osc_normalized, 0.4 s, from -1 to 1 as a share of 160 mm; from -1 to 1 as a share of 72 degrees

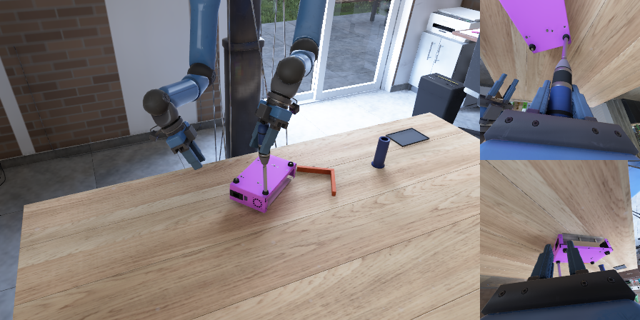R 435 -375 896, 26 43 -87, -86 50 -1, 28. L 563 -227 993, 19 -46 -87, 97 20 10, 38. Base. Camera 1356 -606 1547, -77 31 -56, 37 93 0

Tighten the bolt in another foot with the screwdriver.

[0.000, 0.000, 0.000, 0.000, 0.000, 0.000, 0.40, 0.125, 0.110, 0.002, -0.078, 0.086, -0.003, 0.40, 0.000, 0.000, 0.000]
